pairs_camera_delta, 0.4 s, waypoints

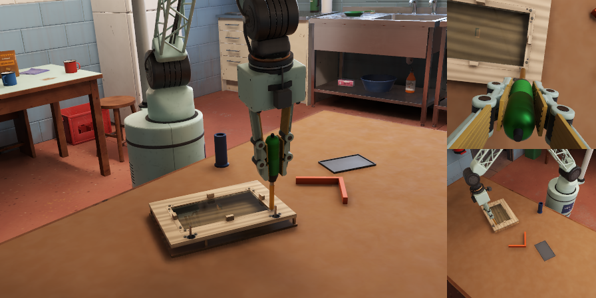R 111 38 1054, 7 86 50, 93 -24 28, 31. Base. Camera 574, -5 -94 -35

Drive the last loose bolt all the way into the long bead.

position x=+0 y=+1 z=-1 grip=-11
